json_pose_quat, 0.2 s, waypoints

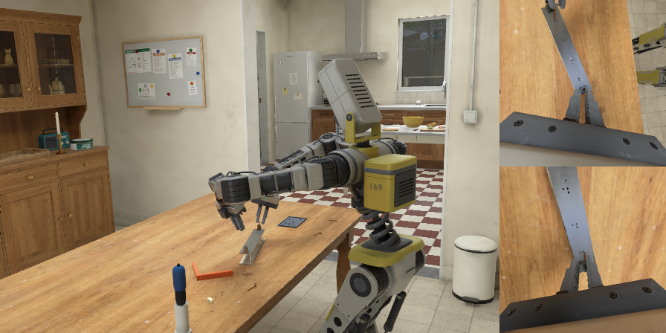R 503 63 866, 21 15 -97, 80 55 26, 14. L 401 271 911, 0 -44 -90, -100 0 0, 10. Base. Camera -894 1416 1481, 72 -67 -19, -69 -73 -4
{"right": {"position": [0.503, 0.063, 0.866], "rotation": [0.061, 0.461, 0.878, 0.116], "gripper": 0.014}, "left": {"position": [0.401, 0.271, 0.911], "rotation": [0.159, 0.689, -0.689, 0.159], "gripper": 0.010}, "base": [0.000, 0.000, 0.000]}

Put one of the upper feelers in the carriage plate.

{"right": {"position": [0.503, 0.063, 0.861], "rotation": [0.056, 0.465, 0.875, 0.122], "gripper": 0.000}, "left": {"position": [0.401, 0.270, 0.912], "rotation": [0.160, 0.688, -0.689, 0.161]}, "base": [-0.001, 0.000, 0.000]}
